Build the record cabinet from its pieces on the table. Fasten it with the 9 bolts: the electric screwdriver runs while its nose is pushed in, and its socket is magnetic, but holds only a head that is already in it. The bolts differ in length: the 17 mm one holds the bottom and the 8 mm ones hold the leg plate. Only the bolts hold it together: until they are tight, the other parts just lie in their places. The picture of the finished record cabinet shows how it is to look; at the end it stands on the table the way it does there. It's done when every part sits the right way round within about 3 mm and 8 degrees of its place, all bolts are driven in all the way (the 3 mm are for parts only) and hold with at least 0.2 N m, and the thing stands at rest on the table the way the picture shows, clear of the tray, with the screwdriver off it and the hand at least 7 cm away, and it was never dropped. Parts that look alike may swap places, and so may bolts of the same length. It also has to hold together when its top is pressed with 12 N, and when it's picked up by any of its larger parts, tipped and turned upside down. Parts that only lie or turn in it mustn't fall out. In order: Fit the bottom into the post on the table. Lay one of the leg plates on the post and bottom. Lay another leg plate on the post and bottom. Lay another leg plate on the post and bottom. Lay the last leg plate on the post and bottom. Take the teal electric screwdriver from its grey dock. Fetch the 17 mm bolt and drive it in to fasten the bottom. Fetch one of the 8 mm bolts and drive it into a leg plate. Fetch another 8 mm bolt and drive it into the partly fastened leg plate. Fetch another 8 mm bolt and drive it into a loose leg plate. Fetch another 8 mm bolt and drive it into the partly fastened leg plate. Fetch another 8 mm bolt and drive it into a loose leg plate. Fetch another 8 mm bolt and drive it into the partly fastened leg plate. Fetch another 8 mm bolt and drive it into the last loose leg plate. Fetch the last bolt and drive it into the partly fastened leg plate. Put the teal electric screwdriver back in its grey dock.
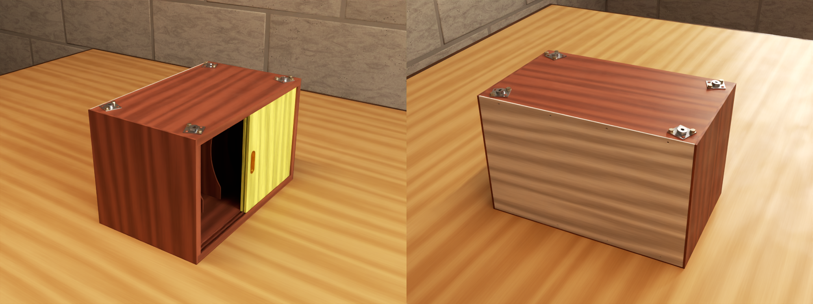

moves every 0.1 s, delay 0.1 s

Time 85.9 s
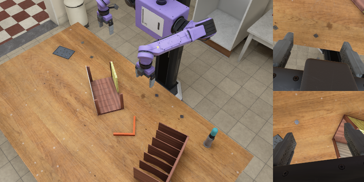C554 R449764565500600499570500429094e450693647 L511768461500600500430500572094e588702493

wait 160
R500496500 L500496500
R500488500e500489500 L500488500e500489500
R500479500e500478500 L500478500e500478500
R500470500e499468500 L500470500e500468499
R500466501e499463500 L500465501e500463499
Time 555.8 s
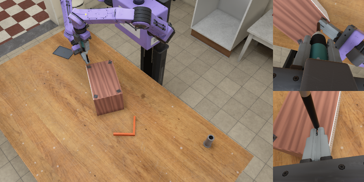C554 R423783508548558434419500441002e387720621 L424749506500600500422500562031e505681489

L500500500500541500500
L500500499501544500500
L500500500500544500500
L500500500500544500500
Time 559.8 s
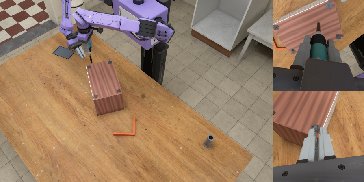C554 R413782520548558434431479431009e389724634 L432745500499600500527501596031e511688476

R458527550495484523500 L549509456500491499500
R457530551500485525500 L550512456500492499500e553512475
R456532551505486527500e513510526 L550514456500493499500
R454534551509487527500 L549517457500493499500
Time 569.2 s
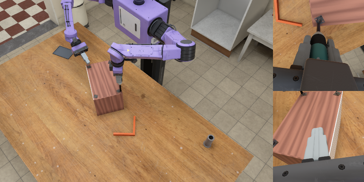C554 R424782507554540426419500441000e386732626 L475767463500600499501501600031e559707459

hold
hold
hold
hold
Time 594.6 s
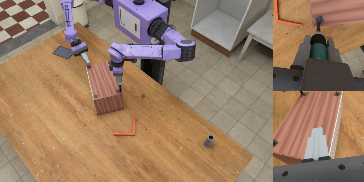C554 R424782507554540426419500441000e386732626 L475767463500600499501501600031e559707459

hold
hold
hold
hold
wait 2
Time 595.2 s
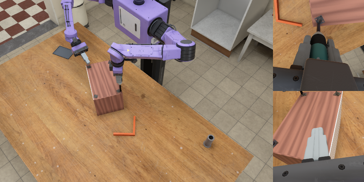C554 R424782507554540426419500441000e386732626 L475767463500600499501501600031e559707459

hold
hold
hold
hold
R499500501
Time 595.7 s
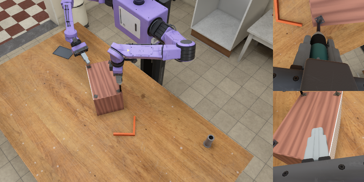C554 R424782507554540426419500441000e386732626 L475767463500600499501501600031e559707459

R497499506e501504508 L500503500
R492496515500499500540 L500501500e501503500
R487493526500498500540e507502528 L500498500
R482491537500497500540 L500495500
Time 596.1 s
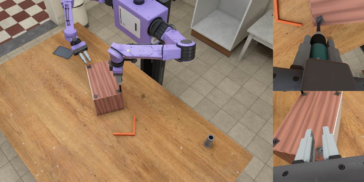C554 R422781511554540426419500441040e387733631 L475767463500600499501501600031e559708459

R479488545500496500540 L500490500
R478486550500496500531 L501487501
R478485553500495500500 L500483501
R477485554500495500500 L500484502
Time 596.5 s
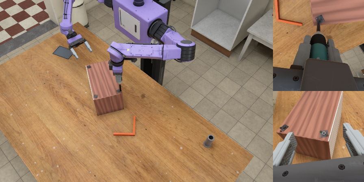C554 R415778524556540428421499438090e391733642 L475764462500600500501500600031e559708460

R476486553500495500500 L500488500
R475487553500495500500 L500491500
R475487552500495499500
R476487552500495499500e524510529
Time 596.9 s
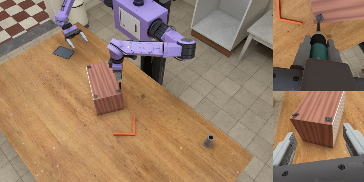C554 R406773544560540431425499434090e400737660 L475760463500600500501500600031e559706461

R478488549
R481489543500496500500
R485492533 L500500500
R490495522
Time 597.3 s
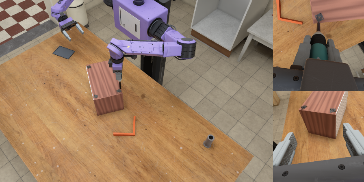C554 R400769557562540433427499432090e406739666 L475760463500600500501500600031e559705461

R495497511
hold
hold
hold
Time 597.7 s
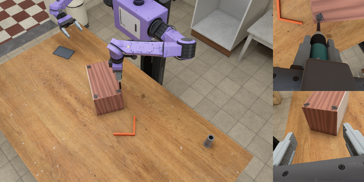C554 R398768561563540434428499431090e408741668 L475760463500600500501500600031e559705461

hold
hold
hold
hold
hold
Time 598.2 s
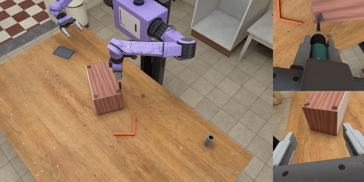C554 R398768561563540434428499431090e408741668 L475760463500600500501500600031e559705461

hold
hold
R500500501
hold
hold
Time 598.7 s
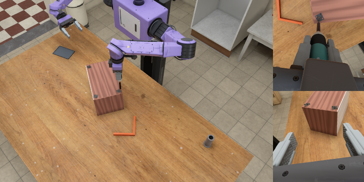C554 R398768561563540434428500431090e408741668 L475760463500600500501500600031e559705461

hold
hold
hold
hold
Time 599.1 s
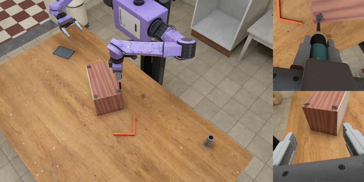C554 R398768561563540434428500431090e408741668 L475760463500600500501500600031e559705461

hold
hold
hold
hold
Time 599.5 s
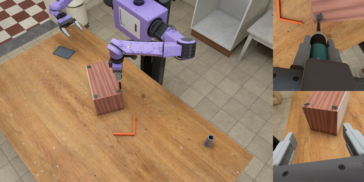C554 R398768561563540434428500431090e408741668 L475760463500600500501500600031e559705461

hold
hold
hold
hold
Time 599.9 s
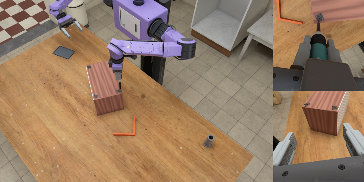C554 R398768561563540434428500431090e408741668 L475760463500600500501500600031e559705461

hold
hold
hold
hold
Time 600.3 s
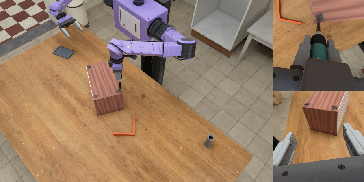C554 R398768561563540434428500431090e408741668 L475760463500600500501500600031e559705461

hold
hold
hold
hold
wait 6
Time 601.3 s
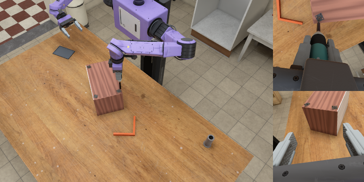C554 R398768561563540434428500431090e408741668 L475760463500600500501500600031e559705461

hold
hold
hold
hold
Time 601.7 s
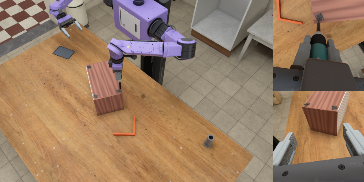C554 R398768561563540434428500431090e408741668 L475760463500600500501500600031e559705461

hold
hold
hold
hold
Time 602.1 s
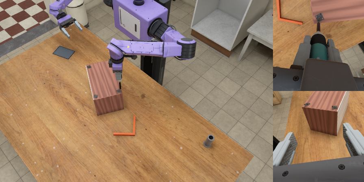C554 R398768561563540434428500431090e408741668 L475760463500600500501500600031e559705461

hold
hold
hold
hold
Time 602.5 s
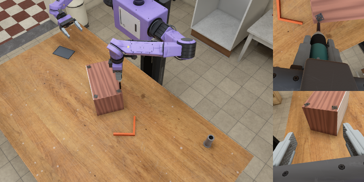C554 R398768561563540434428500431090e408741668 L475760463500600500501500600031e559705461

hold
hold
hold
hold
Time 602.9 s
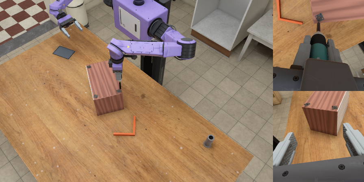C554 R398768561563540434428500431090e408741668 L475760463500600500501500600031e559705461

hold
hold
hold
hold
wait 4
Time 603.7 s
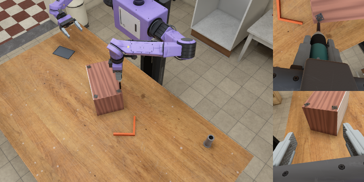C554 R398768561563540434428500431090e408741668 L475760463500600500501500600031e559705461

hold
hold
hold
hold
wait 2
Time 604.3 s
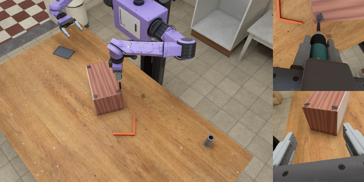C554 R398768561563540434428500431090e408741668 L475760463500600500501500600031e559705461

hold
hold
hold
hold
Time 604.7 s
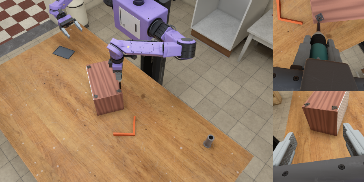C554 R398768561563540434428500431090e408741668 L475760463500600500501500600031e559705461

hold
hold
hold
hold
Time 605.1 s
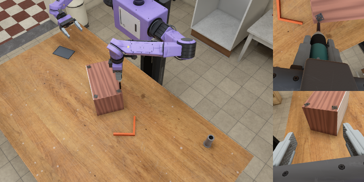C554 R398768561563540434428500431090e408741668 L475760463500600500501500600031e559705461

hold
hold
hold
hold
hold
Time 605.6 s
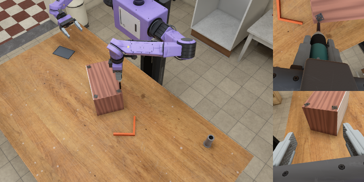C554 R398768561563540434428500431090e408741668 L475760463500600500501500600031e559705461

hold
hold
hold
hold
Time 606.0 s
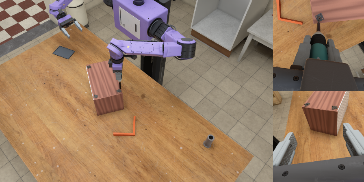C554 R398768561563540434428500431090e408741668 L475760463500600500501500600031e559705461

hold
hold
hold
hold
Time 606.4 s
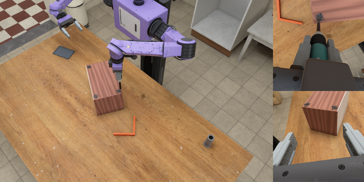C554 R398768561563540434428500431090e408741668 L475760463500600500501500600031e559705461

hold
hold
hold
hold
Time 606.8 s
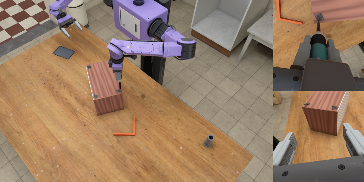C554 R398768561563540434428500431090e408741668 L475760463500600500501500600031e559705461

hold
hold
hold
hold
hold
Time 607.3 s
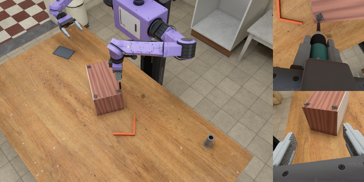C554 R398768561563540434428500431090e408741668 L475760463500600500501500600031e559705461

hold
hold
hold
hold
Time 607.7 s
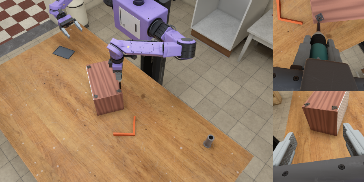C554 R398768561563540434428500431090e408741668 L475760463500600500501500600031e559705461

hold
hold
hold
hold
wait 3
